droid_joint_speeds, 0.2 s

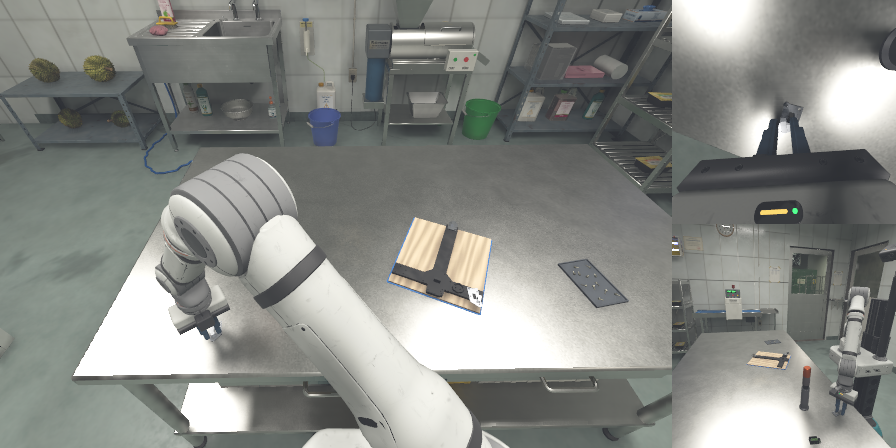R joints -54 45 99 0 36 19, 390 451 17, 0 0 -100, 57 -82 0, 17. Torso joints 455. Base. Head 0 43. Camera 6 151 731, 73 1 -69, 1 -100 0

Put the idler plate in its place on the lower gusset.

[0.00, 0.00, 0.00, 0.00, 0.00, 0.00, 1.00, 0.000, 0.000, 0.000, 0.00, 0.00, 0.00]
